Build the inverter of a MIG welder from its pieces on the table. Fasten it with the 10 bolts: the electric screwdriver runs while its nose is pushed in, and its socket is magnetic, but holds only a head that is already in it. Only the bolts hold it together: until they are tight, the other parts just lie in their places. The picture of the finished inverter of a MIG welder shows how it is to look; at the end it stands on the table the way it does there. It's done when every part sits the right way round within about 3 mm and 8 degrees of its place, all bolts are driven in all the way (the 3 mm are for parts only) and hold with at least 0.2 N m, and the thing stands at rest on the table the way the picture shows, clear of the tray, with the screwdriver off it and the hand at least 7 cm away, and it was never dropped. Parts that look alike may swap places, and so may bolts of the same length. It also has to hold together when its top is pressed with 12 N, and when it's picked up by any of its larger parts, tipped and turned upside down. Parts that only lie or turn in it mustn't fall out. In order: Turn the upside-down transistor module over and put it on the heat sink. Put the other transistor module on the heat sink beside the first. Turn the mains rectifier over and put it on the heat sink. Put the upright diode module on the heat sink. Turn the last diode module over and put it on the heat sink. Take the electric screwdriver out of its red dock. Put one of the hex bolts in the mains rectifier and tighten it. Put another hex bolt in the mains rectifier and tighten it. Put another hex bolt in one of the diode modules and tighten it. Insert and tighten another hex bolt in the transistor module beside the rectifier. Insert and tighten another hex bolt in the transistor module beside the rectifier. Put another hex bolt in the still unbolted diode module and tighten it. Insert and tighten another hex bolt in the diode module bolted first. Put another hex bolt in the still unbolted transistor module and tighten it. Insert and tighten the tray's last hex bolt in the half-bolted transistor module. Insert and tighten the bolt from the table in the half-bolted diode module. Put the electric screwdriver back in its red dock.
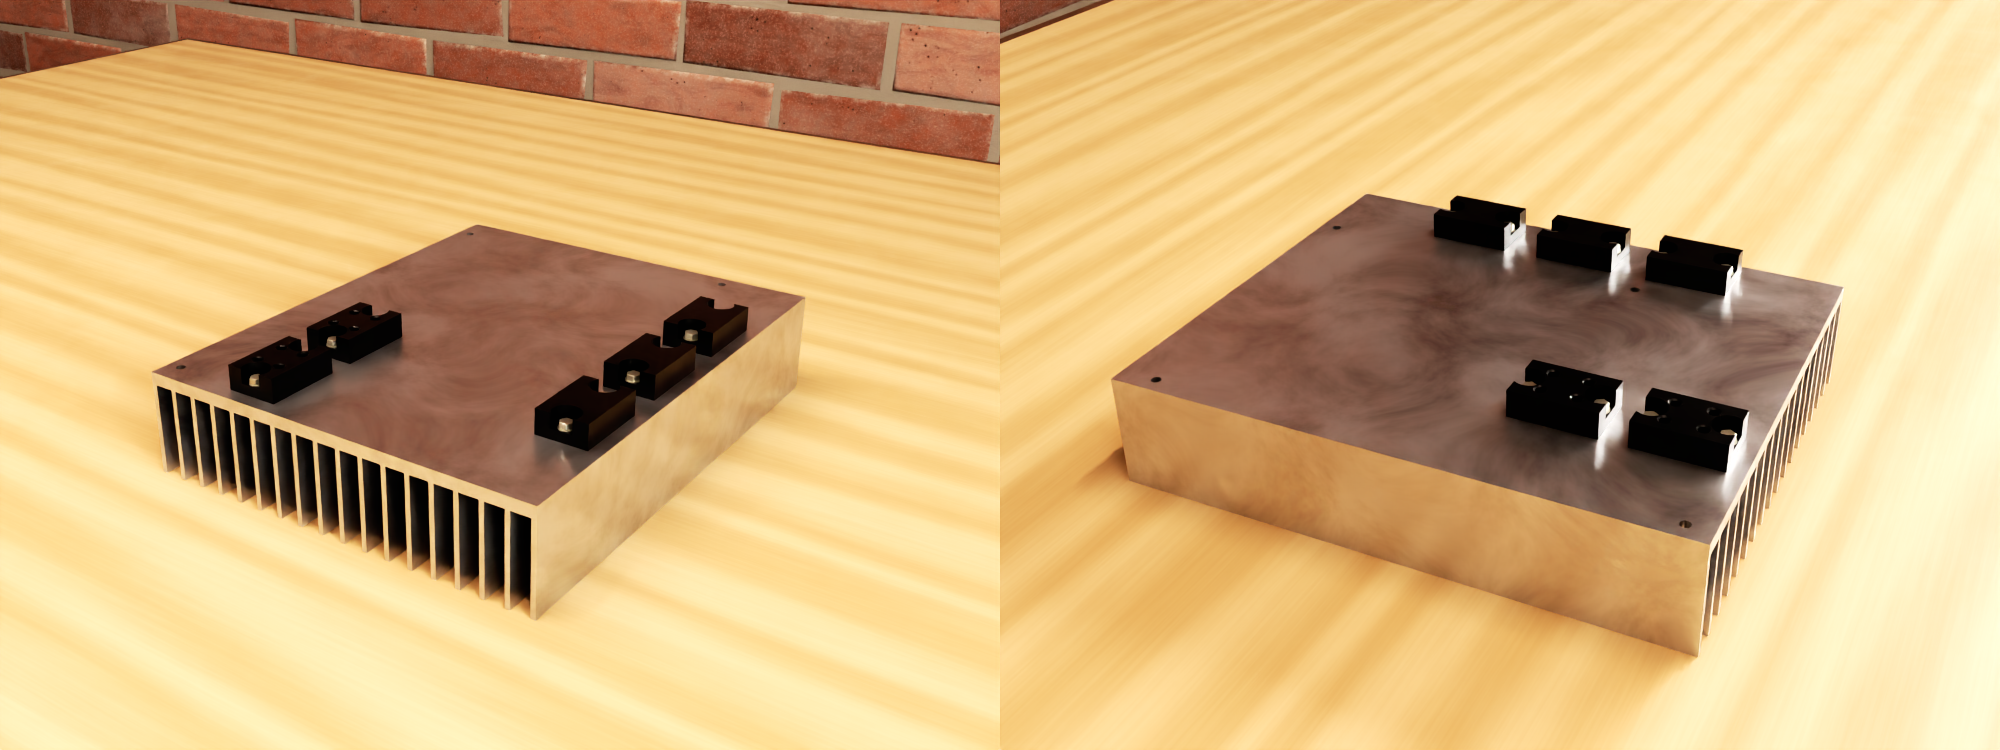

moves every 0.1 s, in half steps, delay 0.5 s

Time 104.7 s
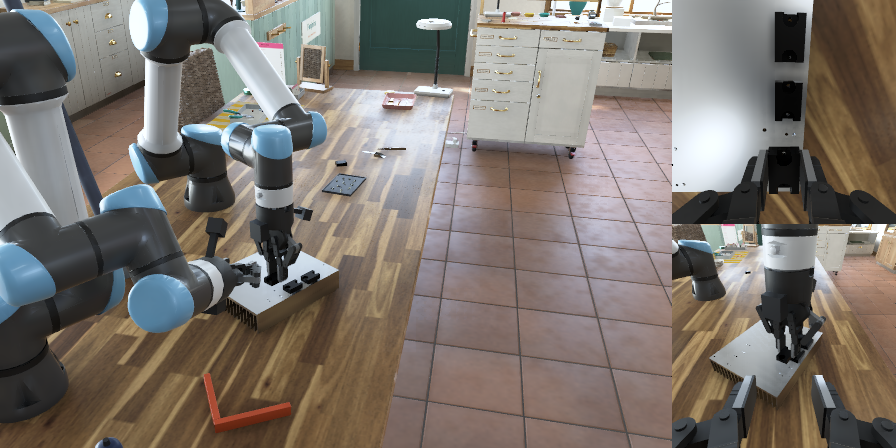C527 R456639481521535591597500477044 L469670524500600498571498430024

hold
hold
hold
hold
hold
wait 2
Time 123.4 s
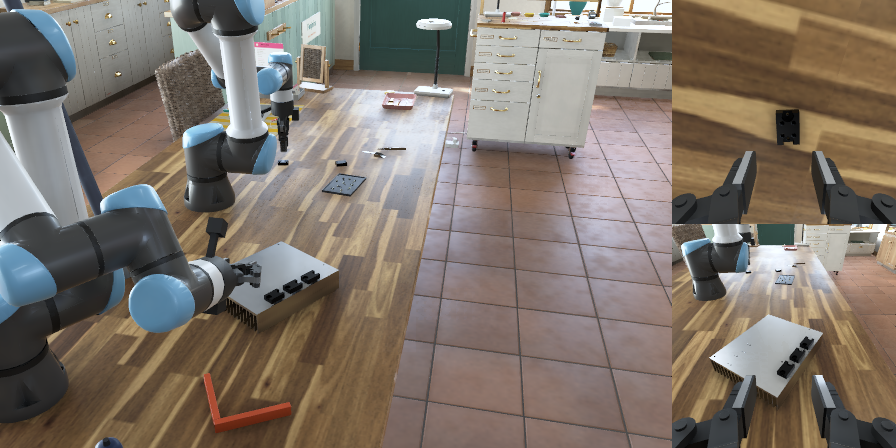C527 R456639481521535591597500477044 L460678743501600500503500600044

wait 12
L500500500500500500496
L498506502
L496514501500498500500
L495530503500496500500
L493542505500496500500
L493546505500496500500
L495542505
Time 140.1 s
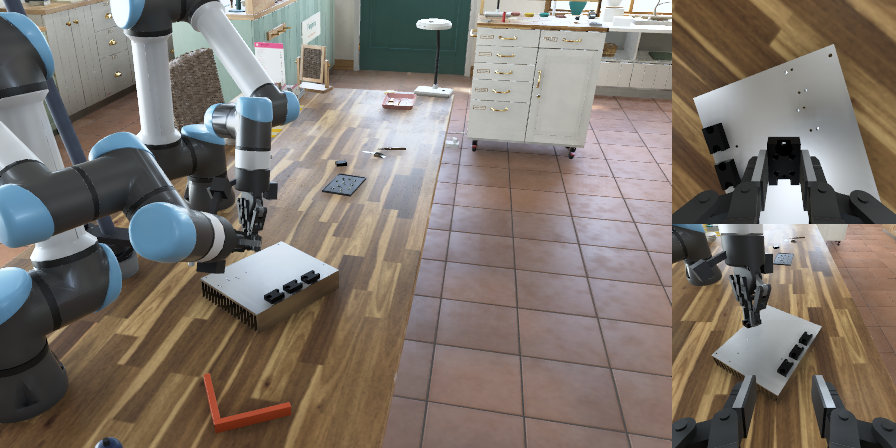C527 R456629484521551584597499476044 L452662545494597477452518586024

L500516502
L500508500500500500500
L500502500
hold
L500498500
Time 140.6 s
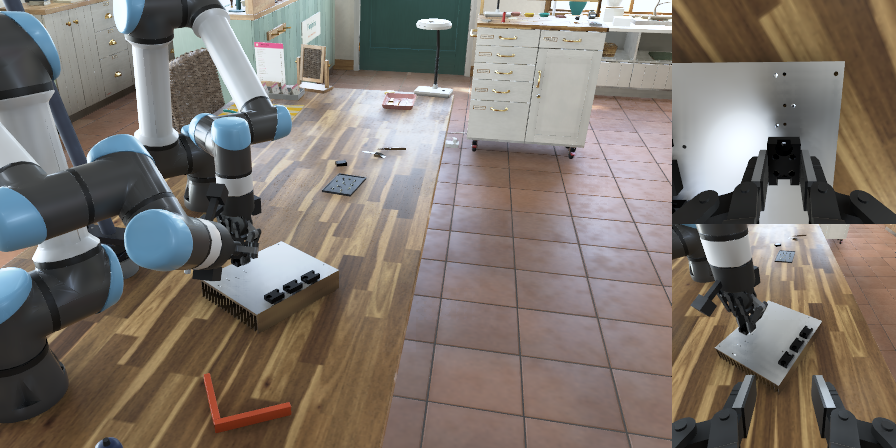C527 R456629481520551584597500477044 L447672545500600499430501571024

hold
hold
hold
hold
hold
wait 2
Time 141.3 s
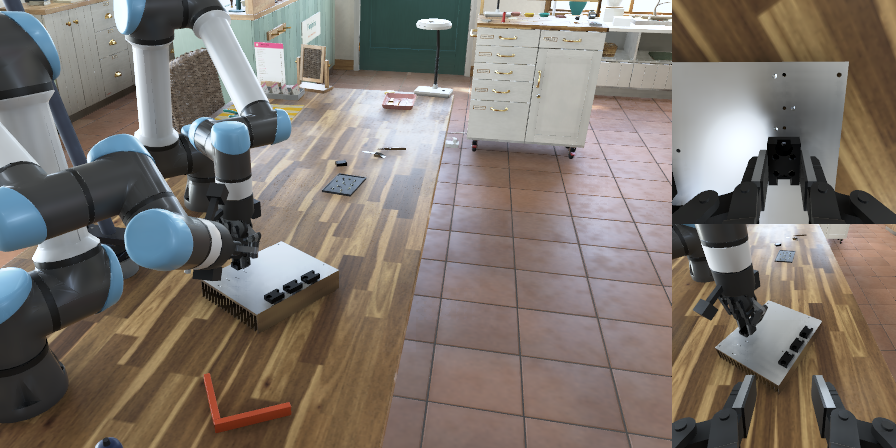C527 R456629481520551584597500477044 L447673545500600499430501571024

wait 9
L500502500
L500508500
L500514500502500500500
L500518500
L500518498
L500516500
L500512500
L500508500
L498506500
L500506500
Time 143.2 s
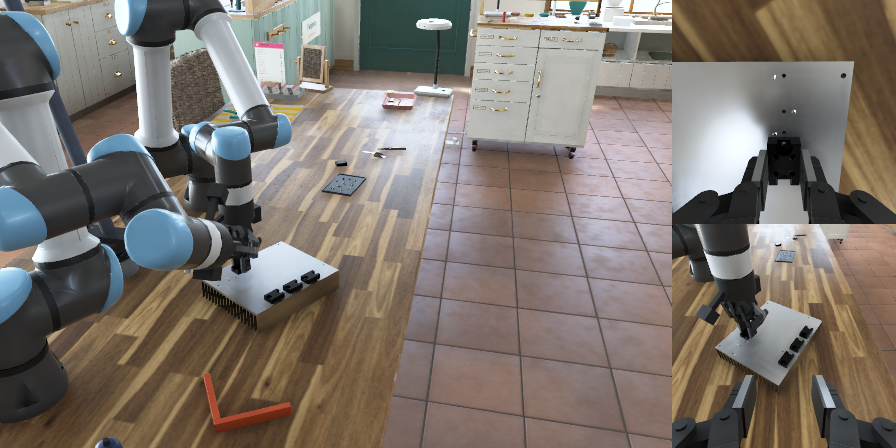C527 R456629481520551584597500477044 L447677545500600500430500571024

L500506500
hold
hold
hold
hold
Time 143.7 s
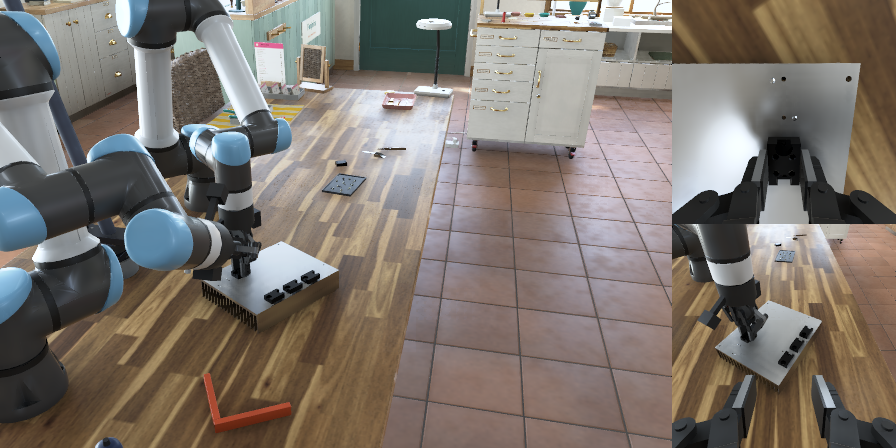C527 R456629481520551584597500477044 L447679545500600500430500571024

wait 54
L500504502500500500514
L500504502500500500512
L500504500
hold
hold
hold
hold
L500492502
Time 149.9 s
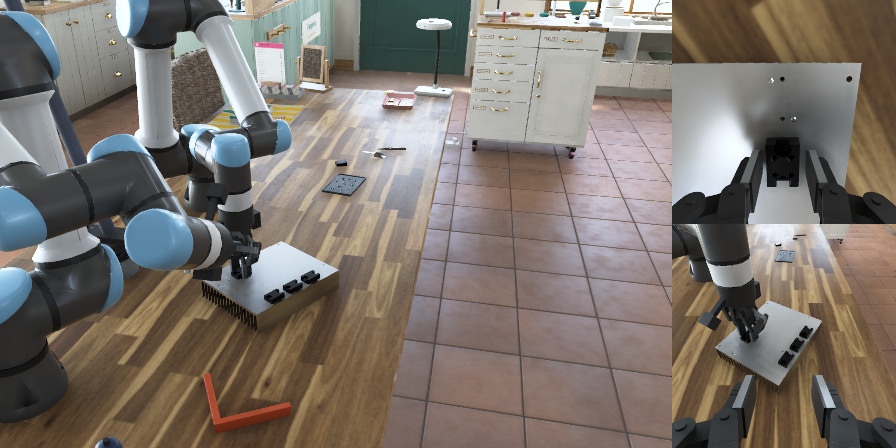C527 R456629481520551584597500477044 L446680545500600500430500571036

L500484502
L502472509
L506462520500502500509
L515464544500504500500
L525474569500506500500
L529486589500508500500
L529494601502508500500
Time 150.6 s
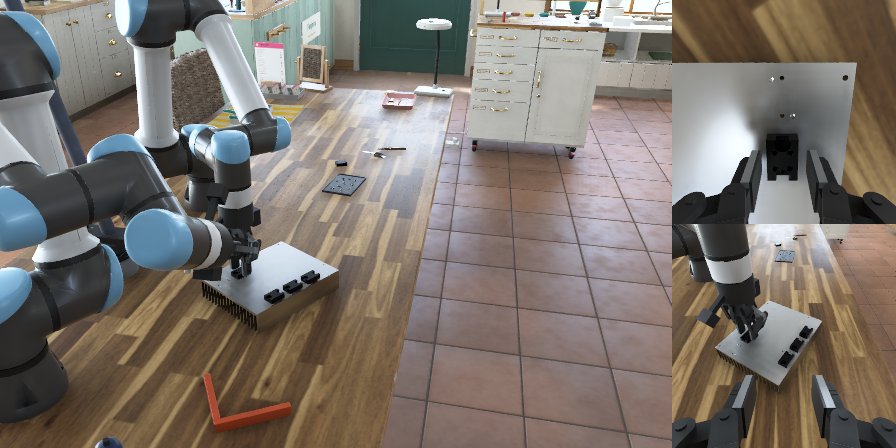C527 R456629481520551584597500477044 L446677546500600500430500571036

L528500605502508500500
L525502600502508500500
L526502604502508498500
L529502609502510498500
L533504608502510498500
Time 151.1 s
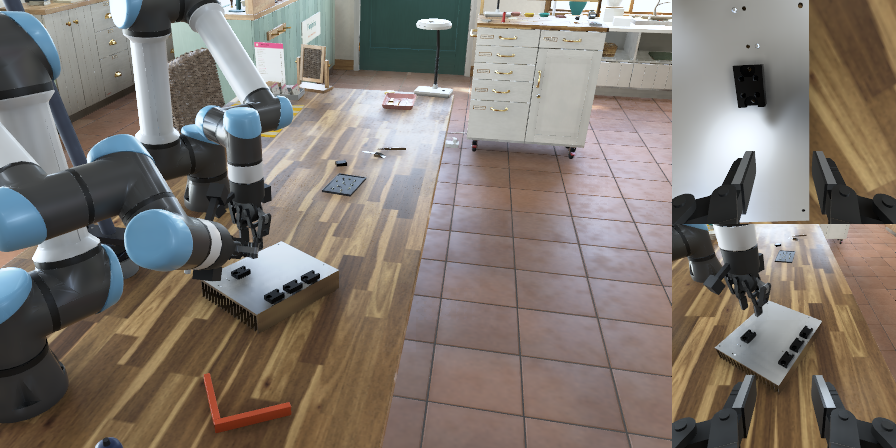C527 R456629480520551584597500477044 L452670563500600499434501575045

L537506607502508500500
L538504603504508501500
L536500603504508499500
L538500605502508498500
L540502605502508498500
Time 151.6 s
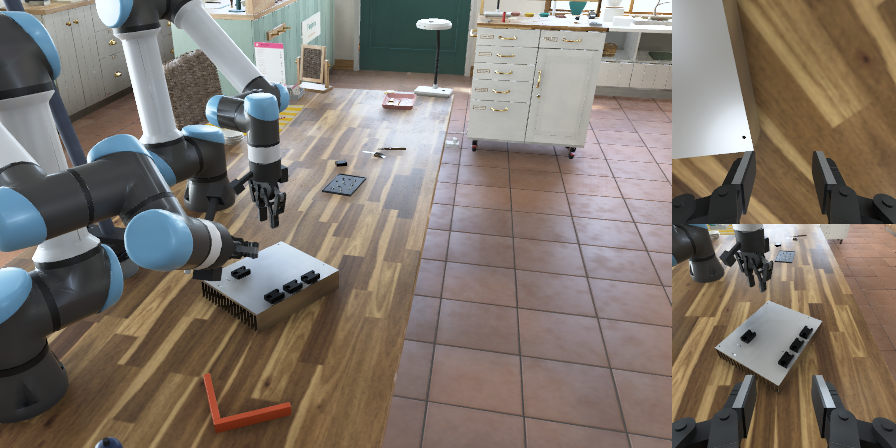C527 R456629480520551584597500477044 L460670591500600498440502580045

L538502605504508499500
L535502606504508501500
L533504606502508500500
L533504608502508498500
L531504607504508499500
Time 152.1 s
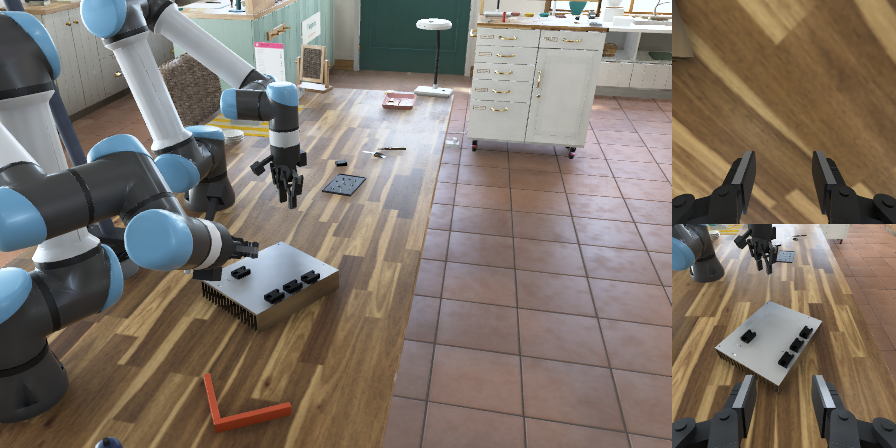C527 R456629481520551584597500477044 L471671620501600498446502584045

L532502606504508501500
L530502605502510500500
L528502605502510500500
L530504605502508498500
L532506602502508498500
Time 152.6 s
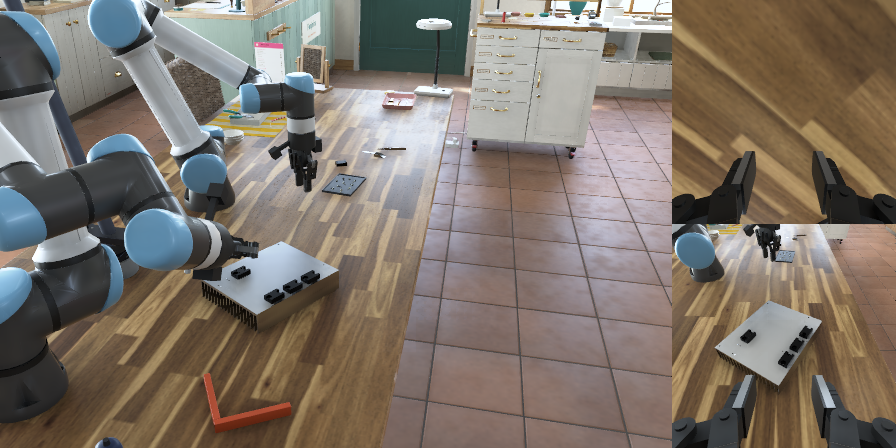C527 R456629481520551584597500477044 L480672649501600499453502588045

L536502603504508501500
L536500603504508501500
L534500602502508498500
L533502606502508498500
L532500606502508500500
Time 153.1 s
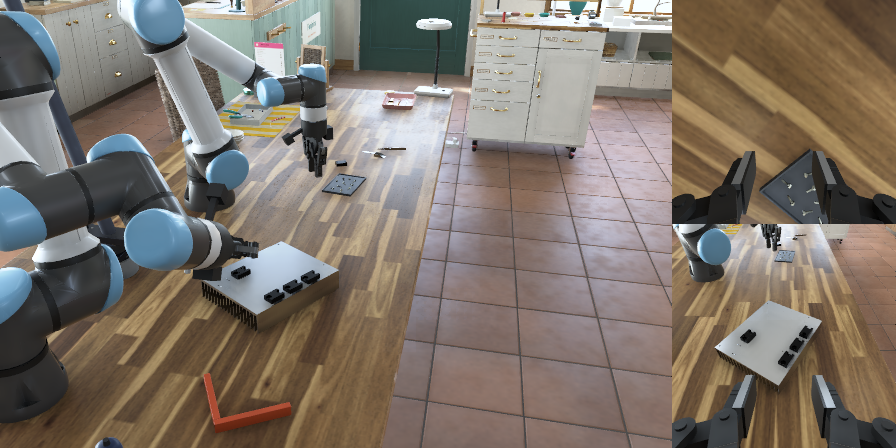C527 R456629480520551584597500477044 L488673677501600499461502592045

L532498606502508500500
L532500606502508500500
L532502604502508498500
L531506597502508498500
L529508589502508500500
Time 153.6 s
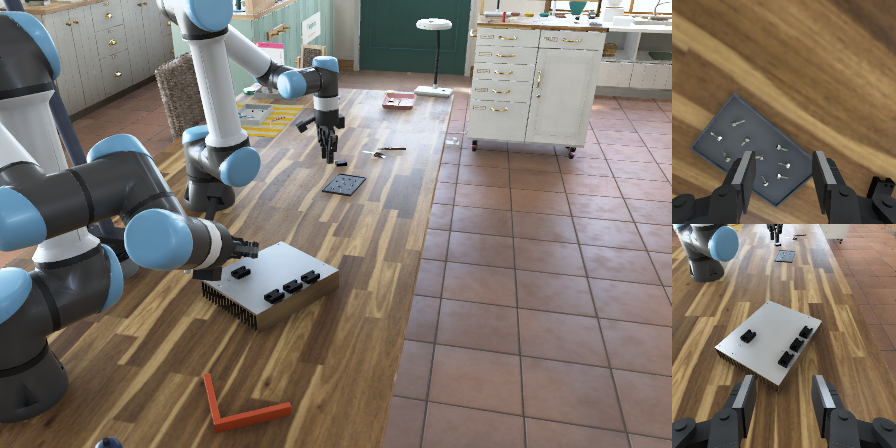C527 R456629480520551584597500477044 L497673705501600499468501595045

L524512573500506500500
L521516554500504498500
L514518530
L507516514
L501512504502502500500
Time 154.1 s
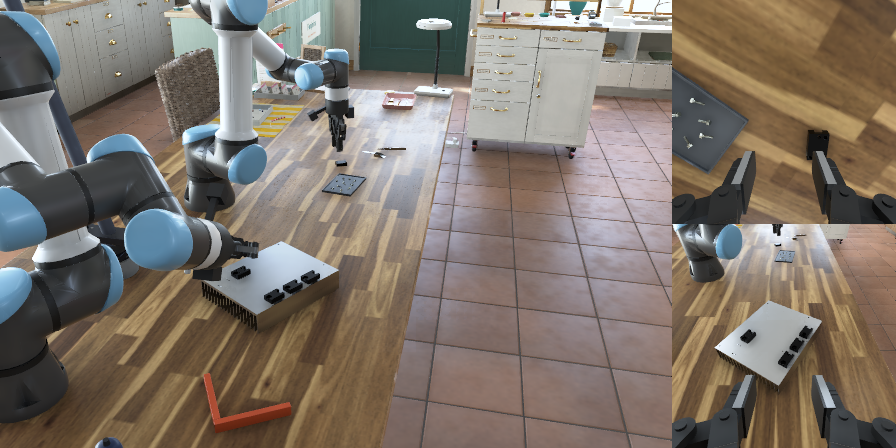C527 R456629480520551584597500477044 L505674732501600500475500597045

hold
hold
hold
hold
hold
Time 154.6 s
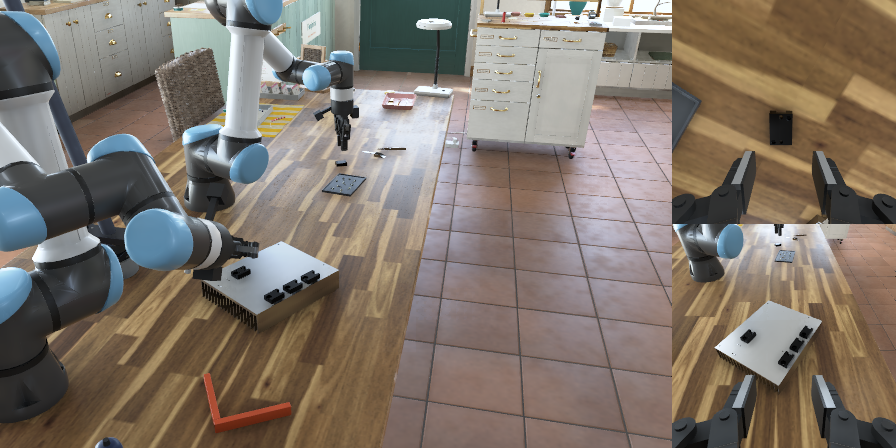C527 R456629481520551584597500477044 L509678743501600500478500598045

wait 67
L502500500500500502496
L502502500498500508500
L502508500496500520500
L504512501493500533500
L504516499490500545500
L507522497487500557500
L509528498486500560500
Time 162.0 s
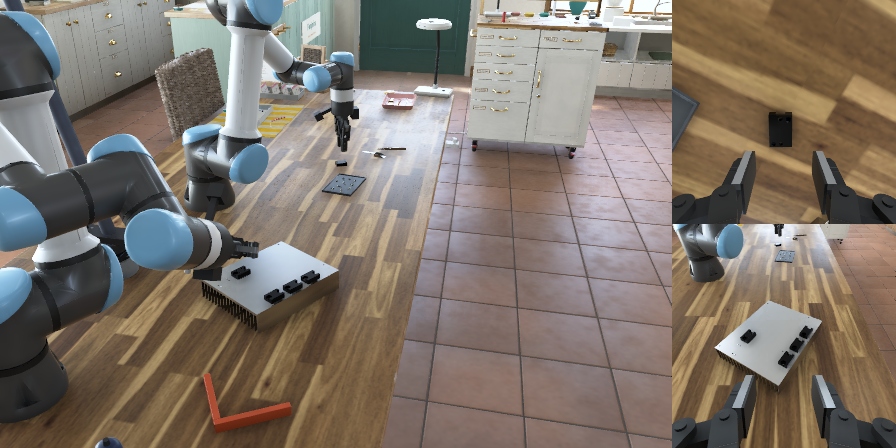C527 R456629481520551584597500477044 L509678743500600500479500598045

L509532498487500557500
L506530499490500543500
L502528498494500525500
L500522498497500512500
L498516500
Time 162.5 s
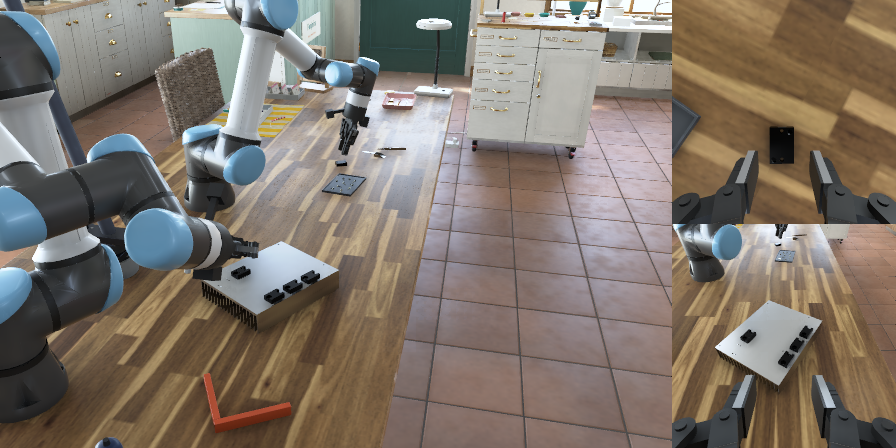C527 R456629481520551584597500477044 L510682743467594493478500598041

L500510500
L500504500
L500500500500500500473
hold
hold
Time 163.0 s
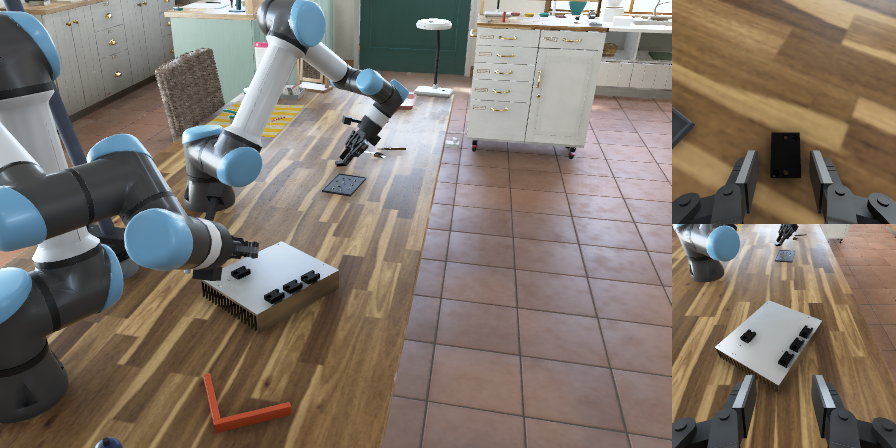C527 R456629480520551584597500477044 L511690742438578486478500598041

hold
hold
hold
hold
hold
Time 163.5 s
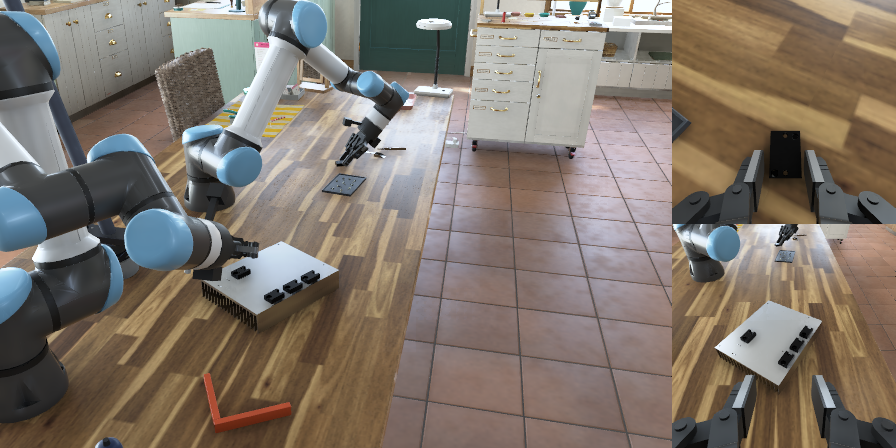C527 R456629481520551584597500477044 L511691742438577486478500598024

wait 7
R502500502500500500496 L498498500
R502500509 L498490500
R504502519502500500500 L499476496498500500500
R507508532504500499500 L500460484494504499500
R511512550507500497500 L496452462486508497500
R518512566507502497500 L492454435477512493500
R521512579509502498500 L487464411469514491500
R521512587511500498500 L482472399466518488500
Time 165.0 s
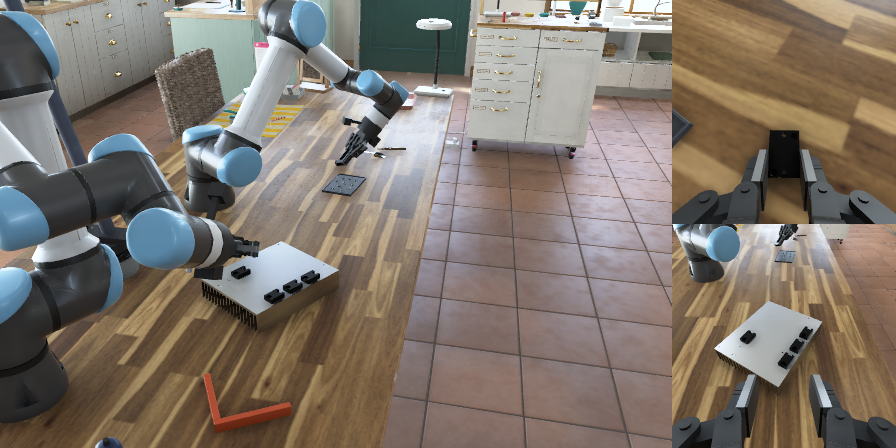C527 R456629482520551584597500477040 L511689742438577486478500598024

R522514591511502496500 L476476396464518486500
R525514590509502496500 L478476397464518486500
R525514588509502496500 L480478397464518486500
R522516583509502496500 L482480398465518484500
R516516573509504498500 L483482396465518482500
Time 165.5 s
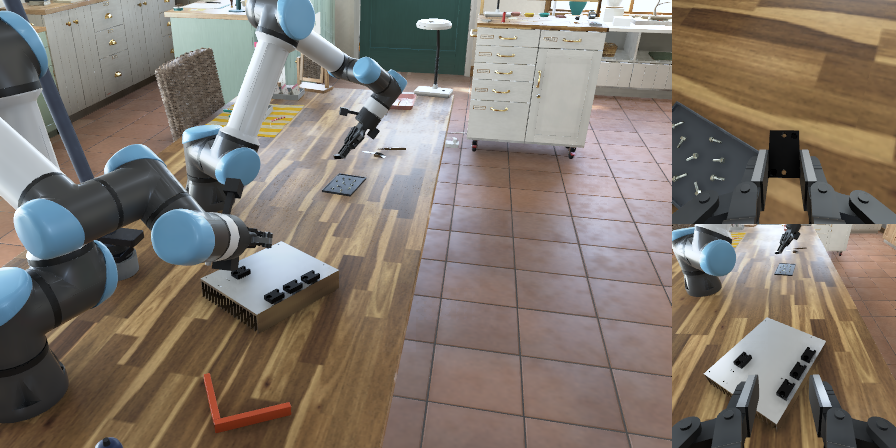C527 R461633499520545587597501477040 L509678726441578478490520597024

R512514558507504497500 L483482394465518482500
R509512543 L481480391465518482500
R504510526 L481478393466518480500
R501504513 L481476393466516478500
R499500504 L479474393466516478500
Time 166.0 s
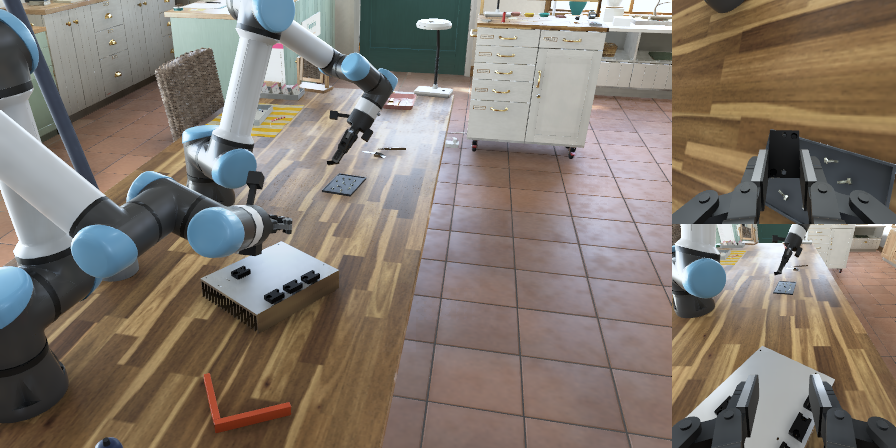C527 R468637523521538590597500478040 L503673697447576464512549586024

L479472395468516478500
R500500500 L480474397468516476500
L482476398468516476500
L482472398468516476500
L480470397469514475500
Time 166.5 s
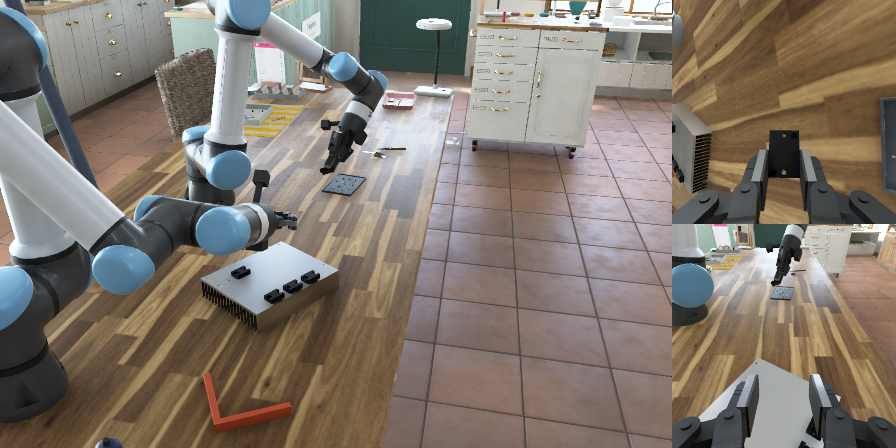C527 R469639531522536591597500476040 L498667668453572450537568563024

L478470397467514472500
L476474396469514473500
L477474394469514473500
L479474395470512471500
L481472395470512471500
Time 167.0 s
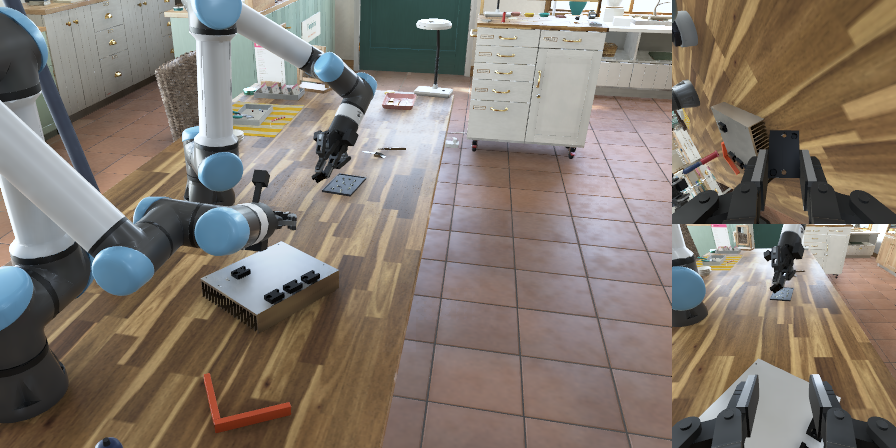C527 R469639531523535591597500476040 L492659640459566437561571535024

L481470393470512471500
L481470391472510469500
L482472389472508469500
L480474387470508469500
L479476393471508467500
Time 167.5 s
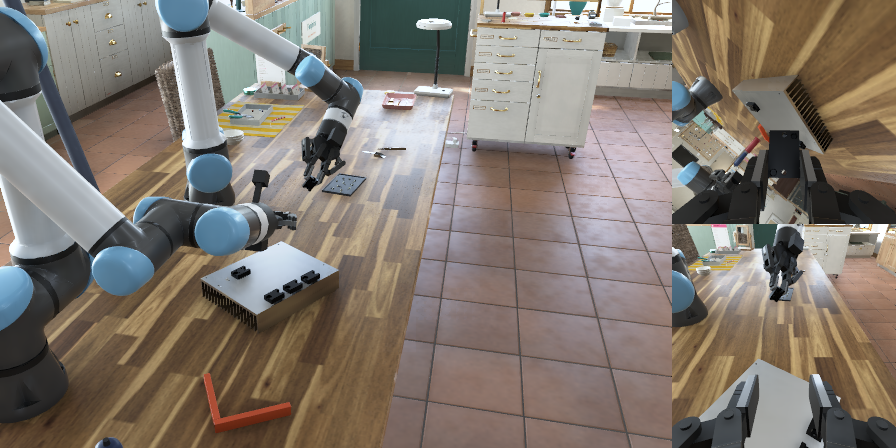C527 R469639531523535591597500476040 L486652611465557426581558507024

L480476397473506467500
L481478403474504470500
L480482405476504470500
L481486412479504475500
L481490428485502484500
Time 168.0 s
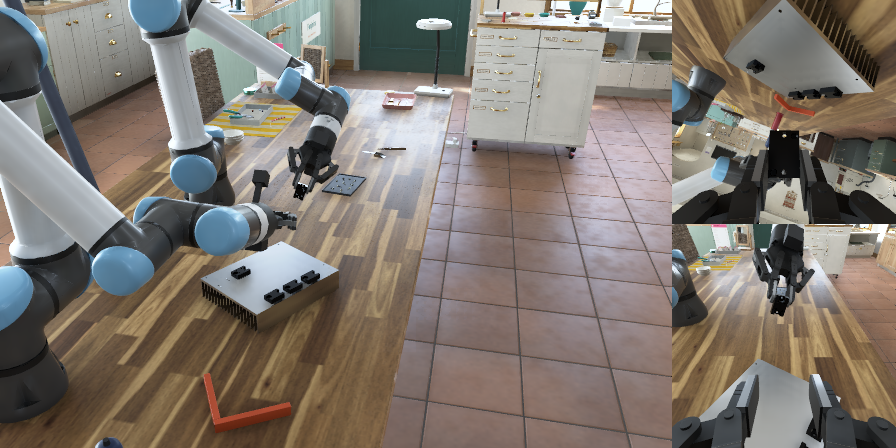C527 R469639531523535591597500476040 L481645581471546416594531485024

L487494448490500492500
L493498466
L496500481
L500500492
hold
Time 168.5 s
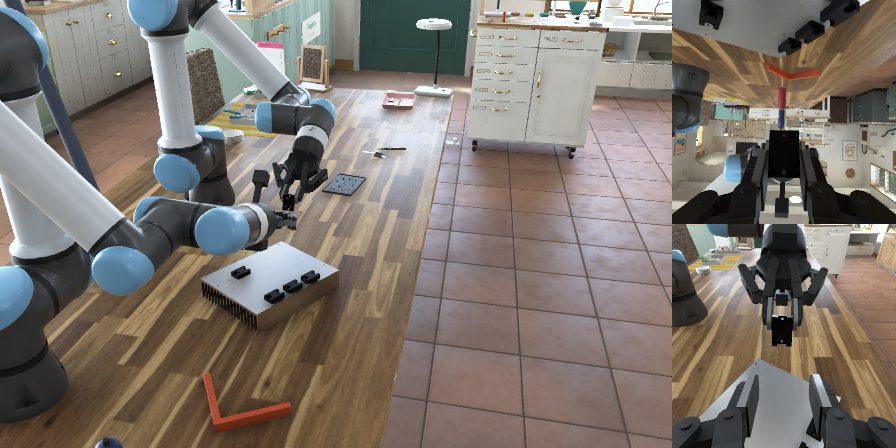C527 R469639531523536591597500476040 L475640555476536410597503476024

hold
hold
hold
hold
hold
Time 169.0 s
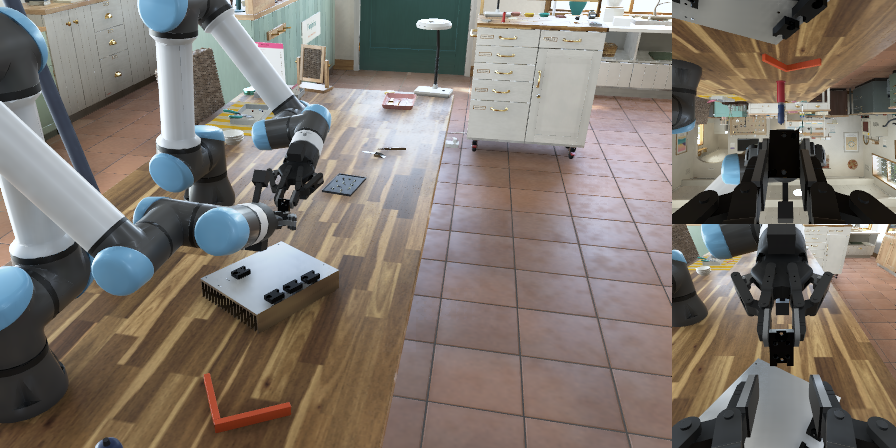C527 R469639531523535591597500476040 L473639549477534409597499476024

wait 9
R500500502
R502500509
R504502517
R507504530502500498500
R508506539503500497500
R506508536
R504508528
R504506519
R503504513 L500500500
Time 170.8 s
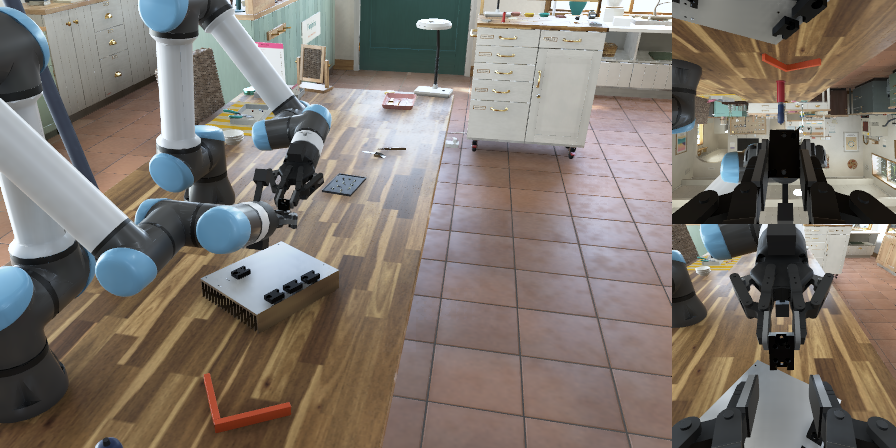C527 R470640533523536591597500476040 L473639549477534409597499476024

hold
hold
R500500500
hold
hold
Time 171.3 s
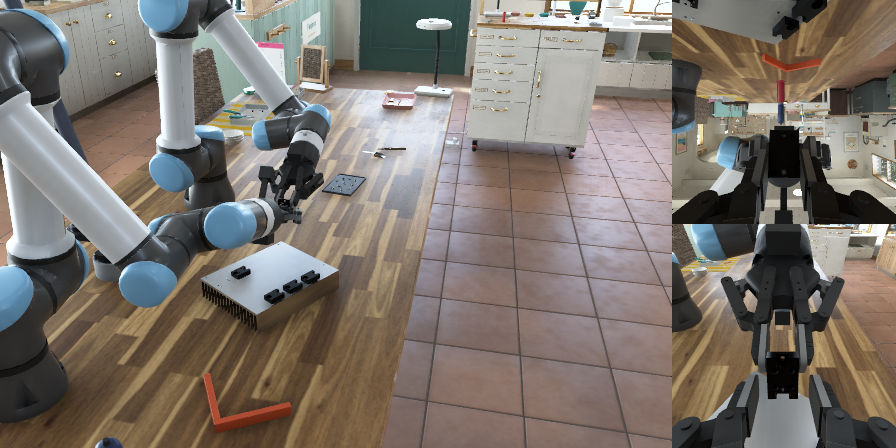C527 R472641542524535591597498476040 L473639549477534409597499476024

R500500500500500500474
hold
hold
hold
hold
hold
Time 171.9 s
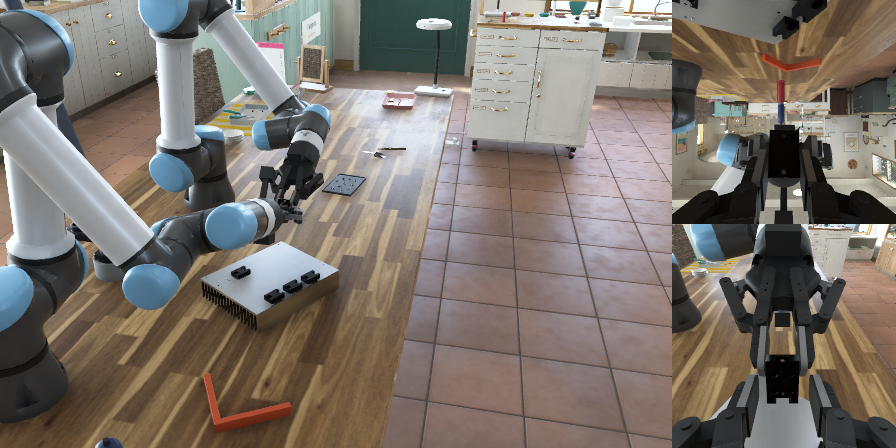C527 R472642542524534591597498476040 L473639549477534409597499476024

hold
hold
hold
hold
hold
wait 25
